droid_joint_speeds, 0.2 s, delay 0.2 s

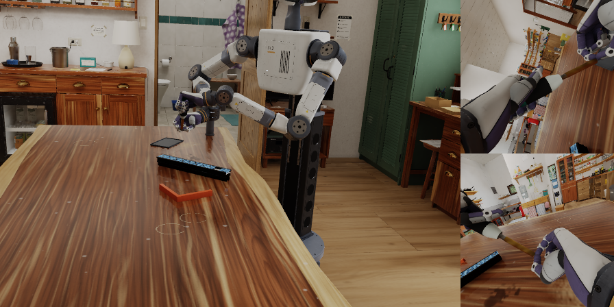R joints 7 62 -61 122 -48 -62 165, 469 -250 86, 73 46 -50, 62 -75 23, 0, tips 17 41 106, 19 53 108, 7 45 63, -10 43 56, -22 42 51. L joints 30 -1 -43 94 29 -41 -42, 576 -174 183, 66 -31 -69, -6 88 -46, 0, tips 66 -96 78, 21 -32 80, 6 -27 64, -11 -25 55, -27 -28 48. Torso joints 705. Base. Camera 1831 1252 574, -72 -64 -28, -67 74 5

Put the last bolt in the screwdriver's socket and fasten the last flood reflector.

[0.00, 0.03, 0.00, 0.01, 0.00, 0.03, 0.02, 1.00, -0.002, 0.005, -0.001, 0.001, -0.006, -0.002, 0.000, 0.000, 0.000, 0.000, 0.000, 0.000, 0.000, 0.000, 0.000, 0.01, -0.01, -0.01, -0.01, 0.01, 0.02, 0.00, 1.00, 0.000, 0.000, 0.000, 0.000, 0.000, 0.000, 0.000, 0.000, 0.000, 0.000, 0.000, 0.000, 0.000, 0.000, 0.000, 0.001, 0.000, 0.000, 0.00]
